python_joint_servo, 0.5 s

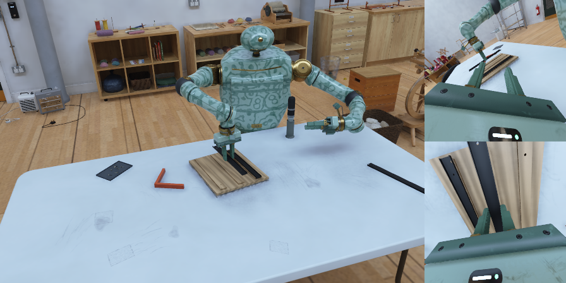R joints 114 27 -109 74 -105 94 -9, 618 -172 99, -1 2 -100, 43 -90 -2, 24. L joints 46 60 -37 96 -49 79 -151, 496 202 173, 0 -100 -1, -77 1 -64, 43. Torso joints 202. Base. Camera 2011 -198 893, -89 -3 -46, 0 100 -5
right.servo_j([1.995, 0.465, -1.897, 1.299, -1.827, 1.636, -0.152])
right.gripper.move(0.024)
left.servo_j([0.806, 1.041, -0.650, 1.683, -0.851, 1.372, -2.631])
left.gripper.move(0.043)
torso.move(0.202)
base.move(0.000, 0.000, 0.000)

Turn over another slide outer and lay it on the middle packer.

right.servo_j([1.915, 0.531, -1.908, 1.411, -1.876, 1.533, -0.054])
right.gripper.move(0.001)
left.servo_j([0.805, 1.041, -0.650, 1.684, -0.850, 1.371, -2.632])
